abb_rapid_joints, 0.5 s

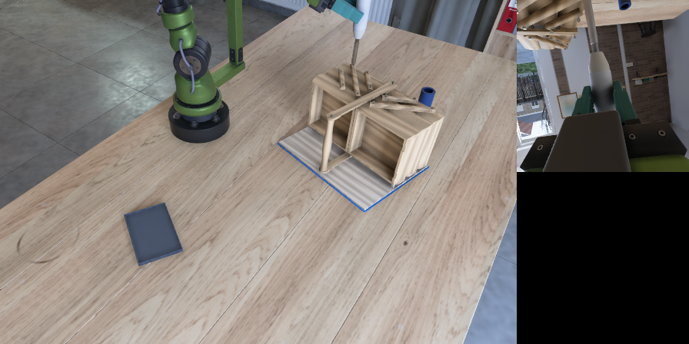R joints -33 -14 24 131 -92 41 -85, 315 260 1078, 89 22 -39, -25 97 0, 33. Camera 708 -728 1533, -41 59 -69, 82 57 1
MoveAbsJ [-32.8,-14.5,23.8,131.0,-92.5,40.7,-85.1], vmax, fine, tool0;
g_MoveTo 33.2;

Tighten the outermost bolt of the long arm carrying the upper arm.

MoveAbsJ [-32.6,-14.1,23.8,131.4,-93.5,40.5,-83.8], vmax, fine, tool0;
g_MoveTo 0.0;
